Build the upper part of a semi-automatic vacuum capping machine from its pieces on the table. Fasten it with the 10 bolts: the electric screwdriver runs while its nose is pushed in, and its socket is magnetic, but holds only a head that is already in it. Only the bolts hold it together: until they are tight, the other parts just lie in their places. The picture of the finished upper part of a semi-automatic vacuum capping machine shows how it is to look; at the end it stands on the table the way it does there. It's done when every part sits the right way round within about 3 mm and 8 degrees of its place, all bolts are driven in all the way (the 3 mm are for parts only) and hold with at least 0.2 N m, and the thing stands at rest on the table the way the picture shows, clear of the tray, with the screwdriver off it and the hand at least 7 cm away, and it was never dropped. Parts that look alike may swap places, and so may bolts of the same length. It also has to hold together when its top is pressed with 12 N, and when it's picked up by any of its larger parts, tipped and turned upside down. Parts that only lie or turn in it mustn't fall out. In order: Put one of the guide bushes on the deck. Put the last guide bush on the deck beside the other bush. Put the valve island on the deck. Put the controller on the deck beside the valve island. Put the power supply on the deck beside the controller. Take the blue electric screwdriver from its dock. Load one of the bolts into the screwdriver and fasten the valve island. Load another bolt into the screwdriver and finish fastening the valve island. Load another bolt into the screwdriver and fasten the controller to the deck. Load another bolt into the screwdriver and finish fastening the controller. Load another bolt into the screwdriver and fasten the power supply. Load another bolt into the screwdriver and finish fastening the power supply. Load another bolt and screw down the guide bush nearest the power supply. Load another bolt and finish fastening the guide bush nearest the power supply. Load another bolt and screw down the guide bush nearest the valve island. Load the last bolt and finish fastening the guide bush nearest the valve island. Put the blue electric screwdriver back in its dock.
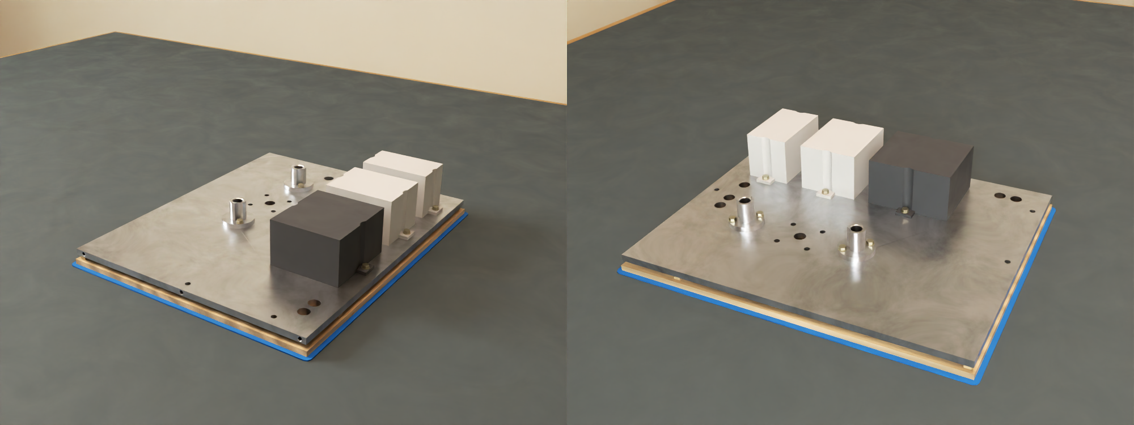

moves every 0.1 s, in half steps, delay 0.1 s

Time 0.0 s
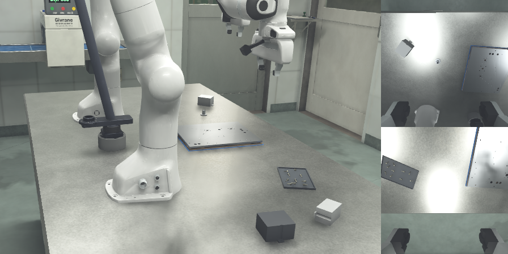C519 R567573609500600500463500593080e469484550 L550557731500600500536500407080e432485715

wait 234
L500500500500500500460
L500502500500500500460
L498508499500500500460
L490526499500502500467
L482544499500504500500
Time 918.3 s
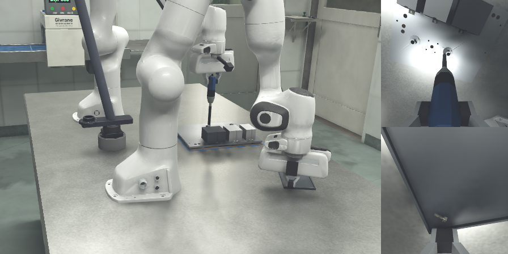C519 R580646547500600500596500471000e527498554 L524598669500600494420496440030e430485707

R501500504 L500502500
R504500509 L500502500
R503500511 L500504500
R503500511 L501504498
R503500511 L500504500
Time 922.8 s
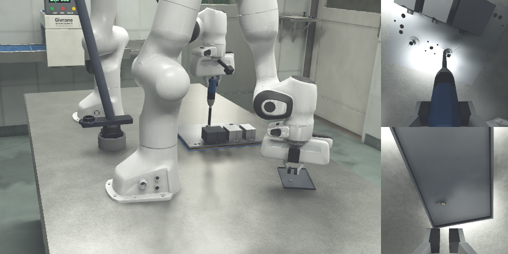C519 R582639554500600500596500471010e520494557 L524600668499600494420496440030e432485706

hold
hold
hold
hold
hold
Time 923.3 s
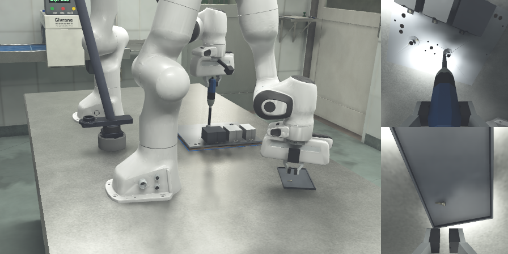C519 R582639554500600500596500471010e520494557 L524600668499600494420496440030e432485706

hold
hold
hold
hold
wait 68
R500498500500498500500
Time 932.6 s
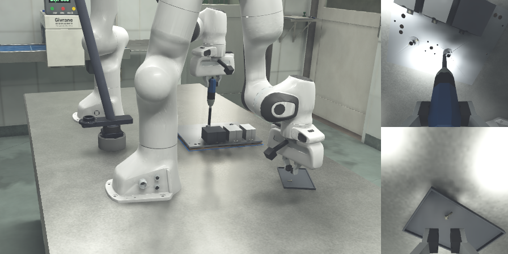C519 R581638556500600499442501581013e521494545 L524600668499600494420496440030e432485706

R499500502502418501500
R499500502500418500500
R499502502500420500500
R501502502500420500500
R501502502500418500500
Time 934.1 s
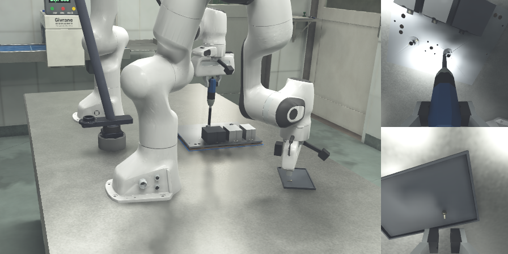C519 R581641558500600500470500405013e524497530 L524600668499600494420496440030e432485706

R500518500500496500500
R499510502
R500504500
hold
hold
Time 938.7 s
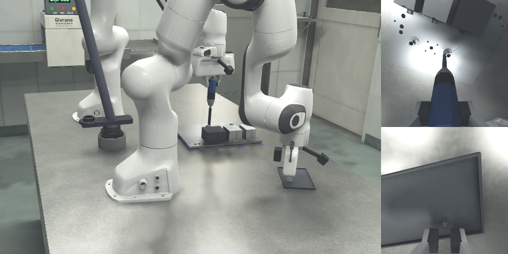C519 R581645559500600500472500404013e528500529 L524600668499600494420496440030e432485706

R500504500500502500500
R500504500500502500500
R500506500
R500506500
R500504500
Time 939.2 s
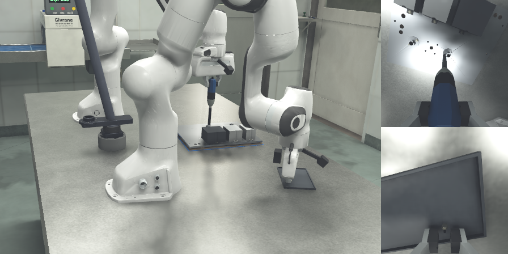C519 R581646559500600500470500405013e529501530 L524600668499600494420496440030e432485706

hold
R500502500
hold
R500502500
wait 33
R500500500500500500497
hold
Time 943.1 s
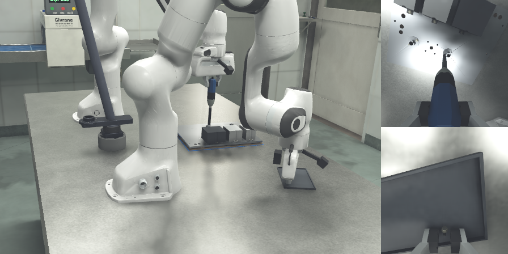C519 R581647558500600500470500405013e530502530 L524600668499600494420496440030e432485706

hold
R500500500500500500497
hold
hold
hold
R500500500500500500497
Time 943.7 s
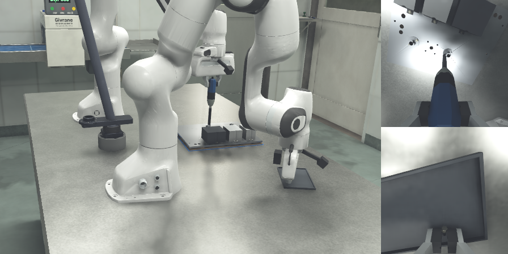C519 R581647558500600500470500405007e530502530 L524600668499600494420496440030e432485706

hold
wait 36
R502498501
R506498500
R511498499
R508500500
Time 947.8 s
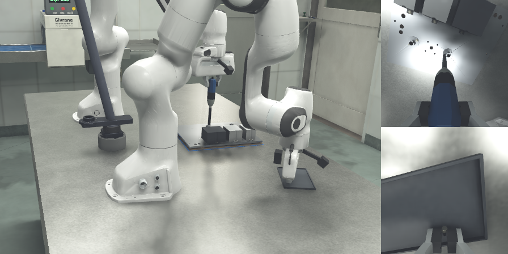C519 R582647559500600500470500405006e530502529 L524600668499600494420496440030e432485706

R504500499500500500505
hold
hold
hold
hold
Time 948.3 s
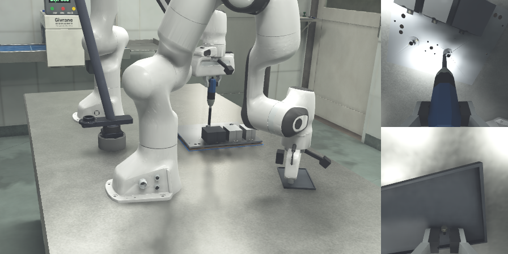C519 R583647558500600500470500405011e530502529 L524600668499600494420496440030e432485706

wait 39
R500502500
R498502501
R493502502
R493502504
R495502503
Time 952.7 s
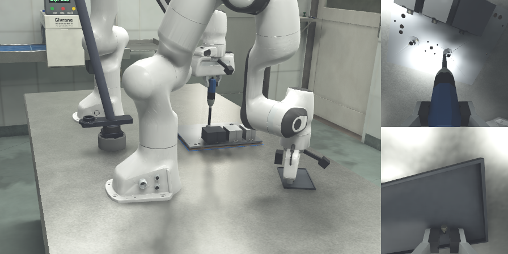C519 R582647559500600500470500405011e530502529 L524600668499600494420496440030e432485706

hold
hold
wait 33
R500500500500500500497
hold
hold
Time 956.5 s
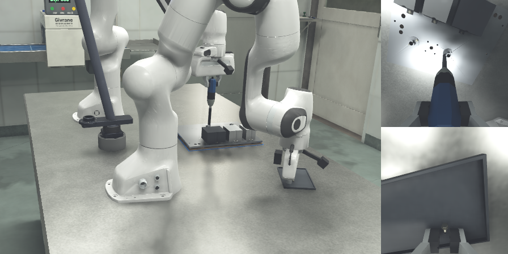C519 R581647559500600500470500405006e530502530 L524600668499600494420496440030e432485706

R500500500500500500497
hold
hold
hold
hold
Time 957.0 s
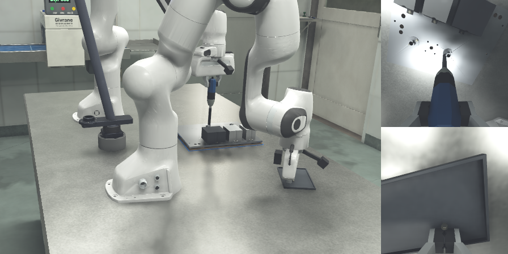C519 R581647559500600500470500405002e530502530 L524600668499600494420496440030e432485706

hold
hold
hold
hold
hold
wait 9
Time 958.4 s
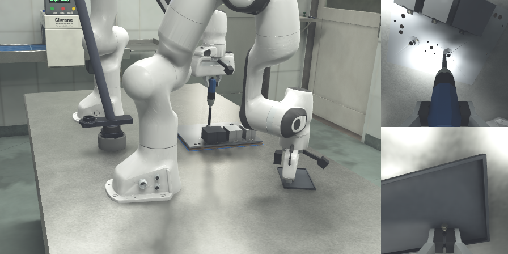C519 R581647559500600500470500405002e530502530 L524600668499600494420496440030e432485706

hold
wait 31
R500498500
R500496500
R500486500
R499476502501504502500
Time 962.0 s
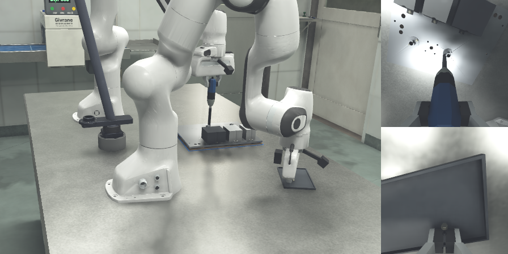C519 R581647559500600500470500405002e530502530 L524600668499600494420496440030e432485706

R496468507501514504500
R491468516502528509500
R487474525504544516500
R483484532505558520500
R481488538502566523500
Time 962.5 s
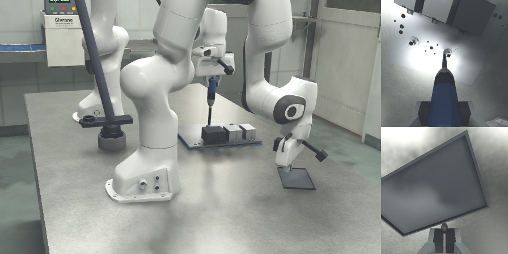C519 R579639563492600503446498416002e523497530 L524600668499600494420496440030e432485706

R480488540499568525500
R478488540497566526500 L498506501
R480488540494566527500 L498504501
R480488540491566531500 L499496502
R480488540489564532500 L499486502
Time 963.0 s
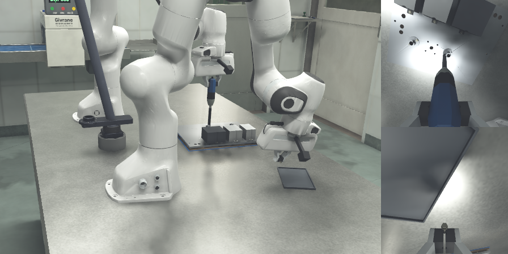C519 R574636574473595512409478466002e523496534 L524600668499600494420496440030e432485706

R480488542487562532500 L501474504
R480488540485562531500 L503458505
R480488540480562534500 L504454499
R480488540478560535500 L505456491
R480488540476556535500 L510460474499500496500
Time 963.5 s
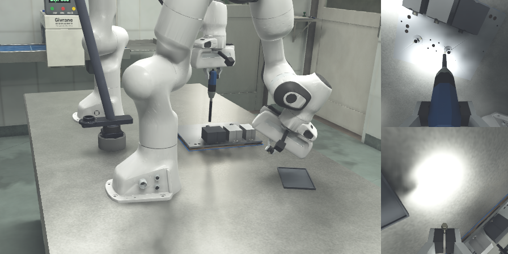C519 R568633585454586520418450527002e525497538 L525592669500600494420496440030e427484708

R481488538475556537500 L517462453498500491500
R481488538473554538500 L523468432497500489500
R481488536470552539500 L527472418497500489500
R480486540468550541500 L527472412496500486500
R483488539465550542500e521516506 L529472413496500486500
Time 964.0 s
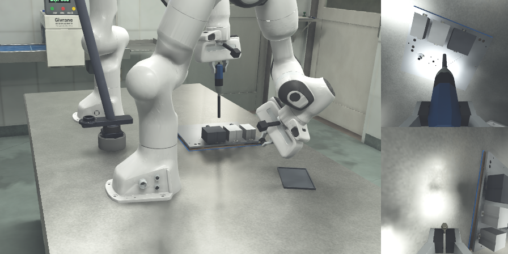C519 R563630595437573527465443574002e529499541 L530583652508599492420502440030e428485706

R482488541463546542500 L531472413496500486500
R481488538461544543500 L529472411496500486500
R480488540459540542500 L529472413494500484500
R483488537459538542500 L526474414496500486500
R482488534464532540500 L524482424497500489500
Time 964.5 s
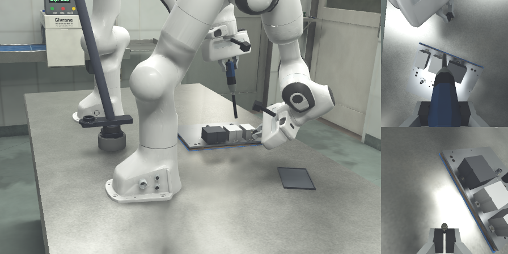C519 R558626606424557532520473594002e534503545 L538576629521597489421510439030e435487700

R486490527470526533500 L521488439497500489500
R491494518479516521500 L515500463
R495498509489508509500 L508508479
R498498506497502503500 L506510493499500498500
L502504499
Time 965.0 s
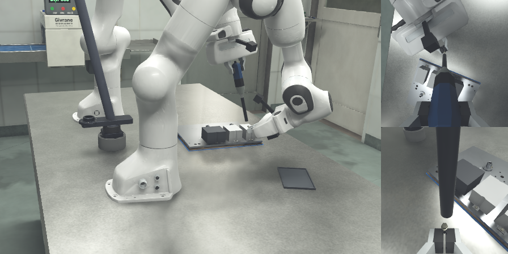C519 R555624611419547535540500592002e537506548 L542575617526596488422513439030e442490694

hold
L499500502
hold
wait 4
R500500500500500500497
hold
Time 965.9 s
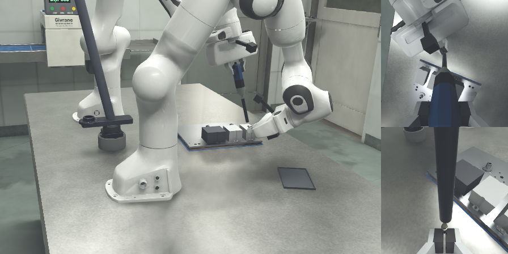C519 R555624612419547535540500592002e537506548 L543576617527595487422514439030e442490694

hold
R500500500500500500504
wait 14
R500500500500500500490
hold
hold
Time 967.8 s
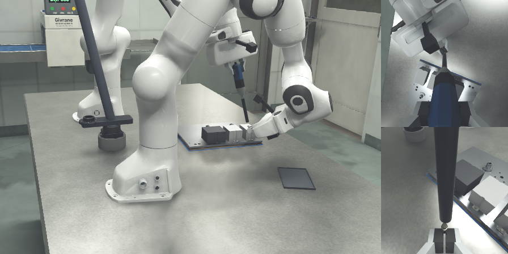C519 R555624612419547535540500592002e537506548 L543576617527595487422514439030e442490694

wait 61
L500500500
L501502498
L502504499
L502504499e498502491
L502504501
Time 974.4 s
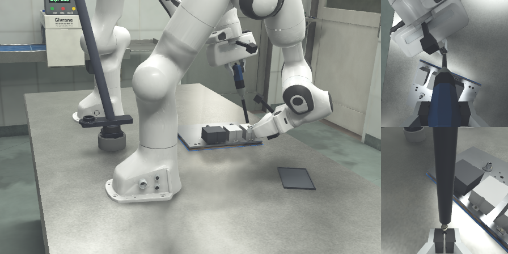C519 R555624612419547535540500592002e537506548 L543576617527595487422514439030e442491694

L500504500
L502504501
L502504499
L501504498
L500502500
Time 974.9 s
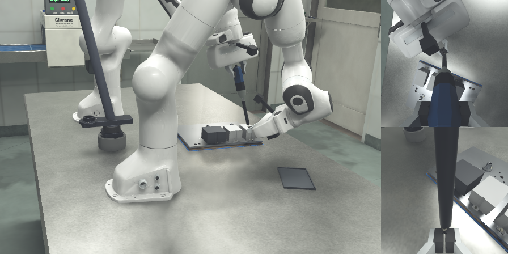C519 R555624612419547535540500592002e537506548 L543578617527595487422514439030e443491692

L500502500
hold
L498500499
R500498500 L498500499498496501500
L499500498495482503500
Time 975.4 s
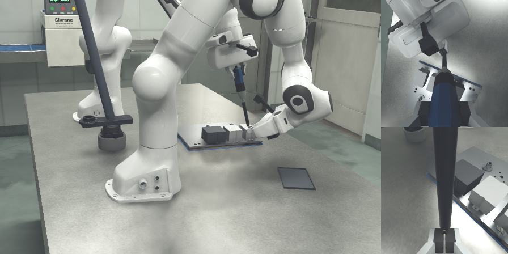C519 R555624612419547535540500592002e537506548 L543579616527595487422514439030e443491692

L501500498493470504500
L501500498491466504500
L502502501491466504500
L502502501491466504500
L502502501491466504500
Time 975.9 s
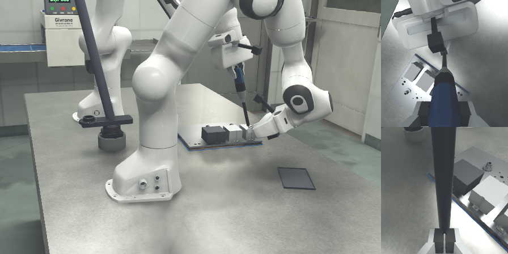C519 R555624611419547535540500592002e537506548 L543579616528595488443506418030e443491692

L500502500491466504500
L498502499491466504500
L500502500491466504500
L501500498491466504500
L501500498493466504500
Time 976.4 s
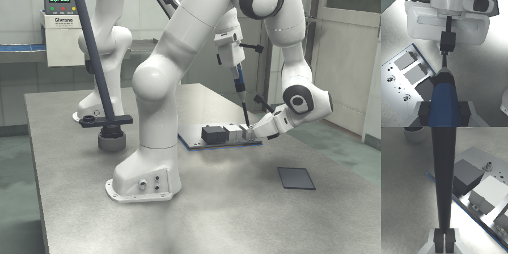C519 R555624611419547535540500592002e537506548 L543579616528595489473497404030e442491691

L501498498491466504500
L500500500491464504500
L500498500491464504500
L500498500491466504500
L502500501493472504500
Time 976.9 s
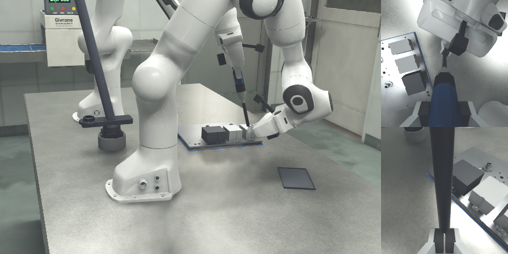C519 R555624612419547535540500592002e537506548 L544579616528595490510487401030e442491691

L501500498497484503500
hold
hold
hold
hold
L500500500500500500500
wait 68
R500500500500500500514
R500500500500500500509
hold
hold
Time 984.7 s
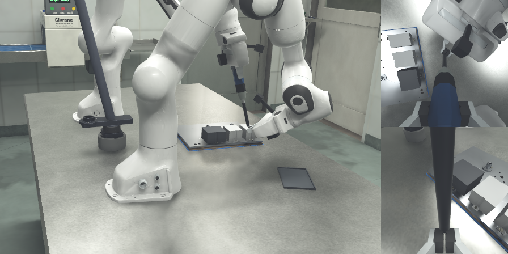C519 R555624612419547535540500592002e537506548 L544579616528596491517486403030e443492690

hold
hold
hold
R502500499
R505500497
R512500493
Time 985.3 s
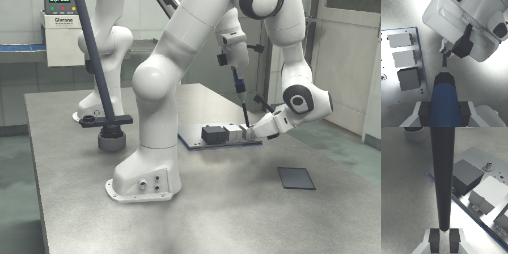C519 R555624611419547535540500592011e537506548 L544580616528596491517486403030e443492690

R521496485499500496500 L500496500
R528492468500498485500 L498494501
R531490455501494475500 L494490507
R531488442498490464500 L484492520501500502500
R527484435498488456500 L475496539504500507500
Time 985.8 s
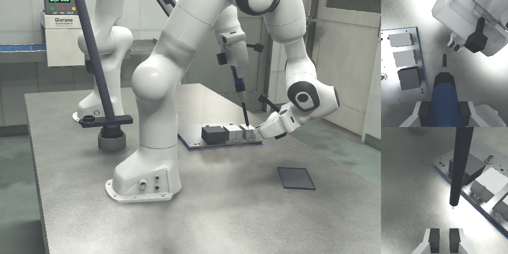C519 R562623604425557533537495593011e531501546 L543578617527596491517486403030e441491692

R523480432497486453500 L463502558506500510500
R522482429495484453500 L454506574507498512500
R523482432492482454500 L448510581508498515500
R524482430490482454500 L448512583508500515500
R523482432490482454500 L447512585508500515500
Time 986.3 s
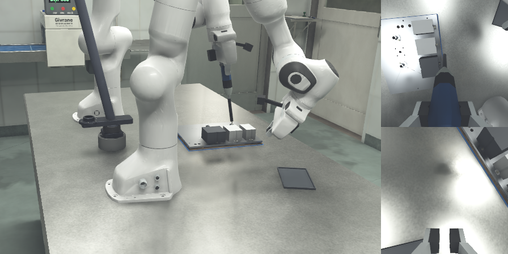C519 R568618587449583523521486597011e514491548 L533580632519598496519492402030e434487699

R523480432488480455500 L448514583508498515500
R524480430485480456500 L453522578509498513500
R523480432485480456500 L462530570509500513500
R521484439486482461500 L477540554
R516486450488484470500 L492548537503500505500
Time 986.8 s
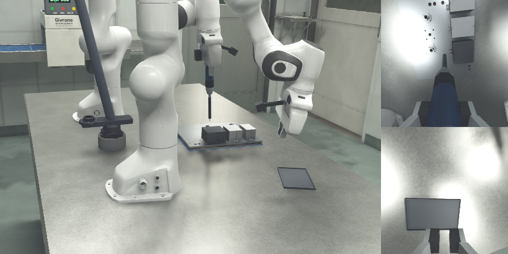C519 R575613568484598507498492600011e495485551 L520585653507600503519502402030e424484708

R511492468491490481500 L502544521
R505496483495496488500 L505532512
L502518507
R501500498 L501508502
hold
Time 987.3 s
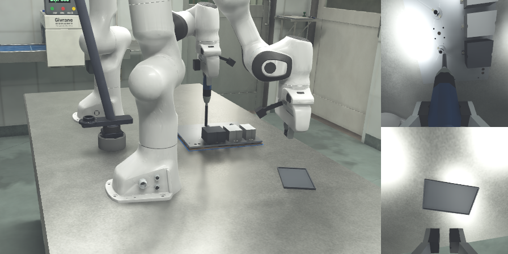C519 R577611560500600500489500599011e489484552 L519595659505600504519503402030e428484707

hold
hold
hold
hold
hold
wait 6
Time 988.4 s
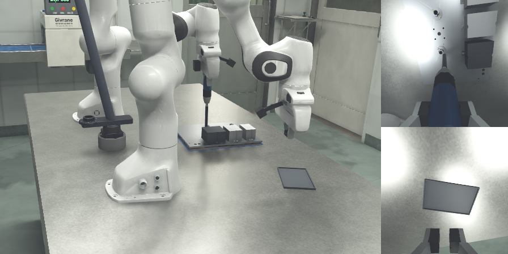C519 R577611560500600500489500599011e489484552 L520596659505600504519503402030e428484707

hold
hold
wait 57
L499500502
L501500502
L501502502
